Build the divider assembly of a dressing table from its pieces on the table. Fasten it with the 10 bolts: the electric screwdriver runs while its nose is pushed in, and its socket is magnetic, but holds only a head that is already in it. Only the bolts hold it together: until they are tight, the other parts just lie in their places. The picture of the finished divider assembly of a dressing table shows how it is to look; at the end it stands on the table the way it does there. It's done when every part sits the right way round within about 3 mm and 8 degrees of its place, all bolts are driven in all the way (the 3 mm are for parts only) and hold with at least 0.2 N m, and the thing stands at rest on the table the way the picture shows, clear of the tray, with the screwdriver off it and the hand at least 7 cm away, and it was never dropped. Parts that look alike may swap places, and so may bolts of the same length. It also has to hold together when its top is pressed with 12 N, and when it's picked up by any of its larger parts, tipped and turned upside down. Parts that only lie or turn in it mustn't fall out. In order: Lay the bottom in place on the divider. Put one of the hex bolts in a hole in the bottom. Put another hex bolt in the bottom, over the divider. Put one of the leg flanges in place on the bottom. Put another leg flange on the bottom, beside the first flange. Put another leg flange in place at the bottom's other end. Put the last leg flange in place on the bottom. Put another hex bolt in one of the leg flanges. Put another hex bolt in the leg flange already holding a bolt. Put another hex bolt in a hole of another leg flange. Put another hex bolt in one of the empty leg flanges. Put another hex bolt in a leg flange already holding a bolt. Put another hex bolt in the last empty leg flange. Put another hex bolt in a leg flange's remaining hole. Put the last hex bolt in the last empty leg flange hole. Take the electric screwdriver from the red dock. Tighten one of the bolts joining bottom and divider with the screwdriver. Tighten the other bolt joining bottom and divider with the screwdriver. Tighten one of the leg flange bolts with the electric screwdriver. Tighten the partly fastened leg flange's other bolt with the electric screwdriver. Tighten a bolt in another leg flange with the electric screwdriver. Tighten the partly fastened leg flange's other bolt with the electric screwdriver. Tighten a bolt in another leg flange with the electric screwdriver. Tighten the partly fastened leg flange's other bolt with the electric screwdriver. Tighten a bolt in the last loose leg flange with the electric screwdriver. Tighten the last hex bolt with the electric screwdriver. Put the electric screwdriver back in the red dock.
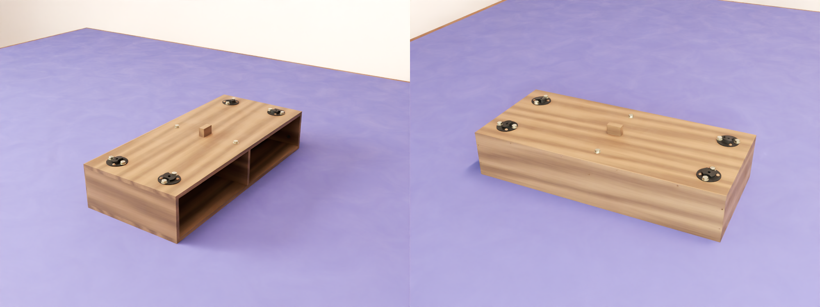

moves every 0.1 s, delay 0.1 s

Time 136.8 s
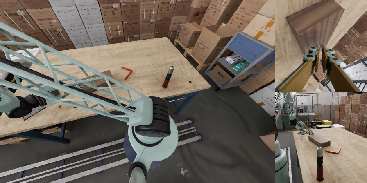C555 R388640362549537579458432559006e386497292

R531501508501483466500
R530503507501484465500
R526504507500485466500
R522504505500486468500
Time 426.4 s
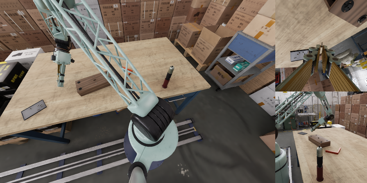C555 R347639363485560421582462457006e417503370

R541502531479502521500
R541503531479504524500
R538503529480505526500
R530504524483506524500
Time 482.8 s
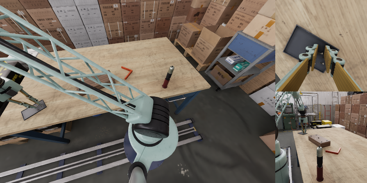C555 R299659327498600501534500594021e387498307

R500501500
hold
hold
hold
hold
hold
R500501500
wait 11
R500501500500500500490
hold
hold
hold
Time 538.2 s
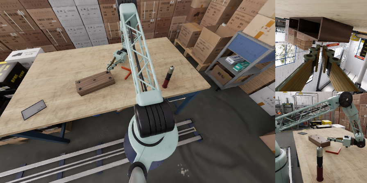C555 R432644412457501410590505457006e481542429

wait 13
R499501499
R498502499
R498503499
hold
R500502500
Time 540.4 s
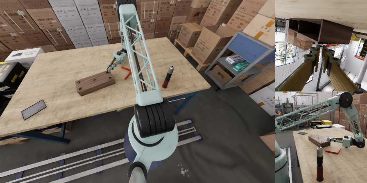C555 R431645411457501410590505457006e480543429

R500500500
hold
hold
hold
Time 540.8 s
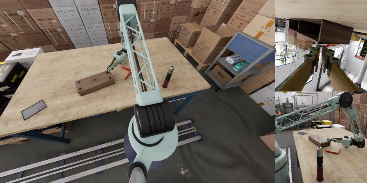C555 R431645411457501410590505457006e480543429

hold
hold
hold
hold
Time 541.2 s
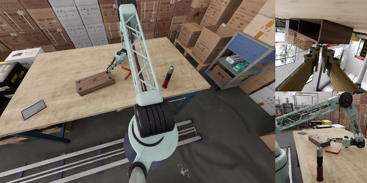C555 R431645411457501410590505457006e480543429

hold
hold
hold
hold
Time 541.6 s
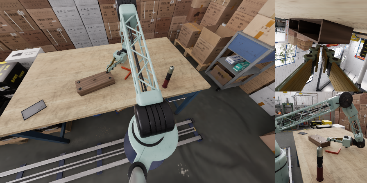C555 R431645411457501410590505457006e480543429

hold
hold
hold
hold
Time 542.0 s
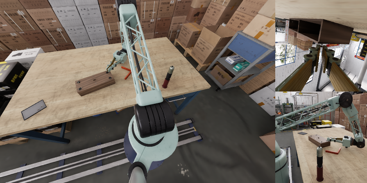C555 R431645411457501410590505457006e480543429

hold
hold
hold
hold
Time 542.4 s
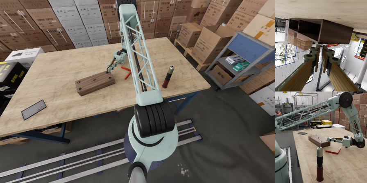C555 R431645411457501410590505457006e480543429

hold
hold
hold
hold
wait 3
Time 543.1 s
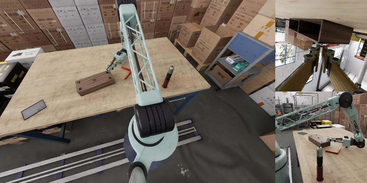C555 R431645411457501410590505457006e480543429

hold
R500501501
R501501501
hold
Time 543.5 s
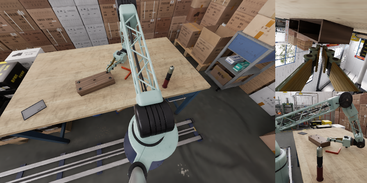C555 R431645412457501410590505457006e480543429

R500500500
hold
hold
hold
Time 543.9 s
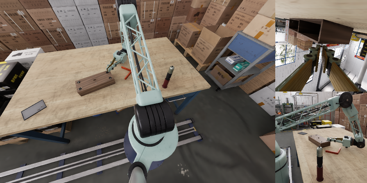C555 R431645412457501410590505457006e480543429

hold
hold
hold
hold
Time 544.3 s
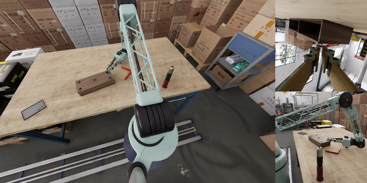C555 R431645412457501410590505457006e480543429

hold
hold
hold
hold
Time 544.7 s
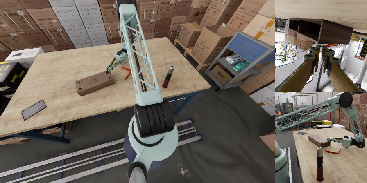C555 R431645412457501410590505457006e480543429

hold
hold
hold
hold
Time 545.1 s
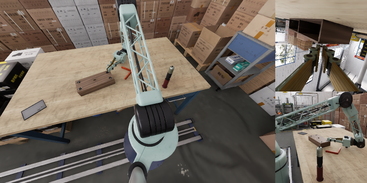C555 R431645412457501410590505457006e480543429

hold
hold
hold
hold
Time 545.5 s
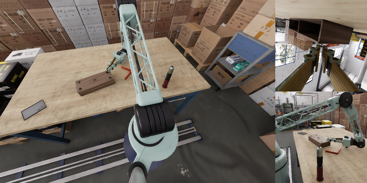C555 R431645412457501410590505457006e480543429

hold
hold
hold
hold
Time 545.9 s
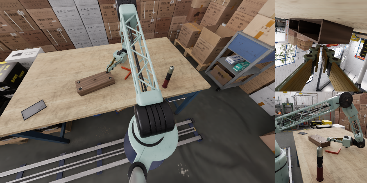C555 R431645412457501410590505457006e480543429

hold
hold
hold
hold
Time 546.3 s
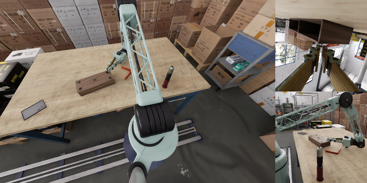C555 R431645412457501410590505457006e480543429

hold
hold
hold
hold
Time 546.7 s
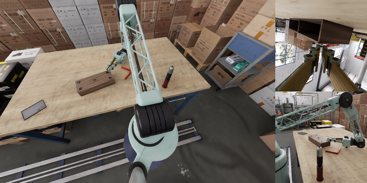C555 R431645412457501410590505457006e480543429

R501501500
hold
R501501501
hold
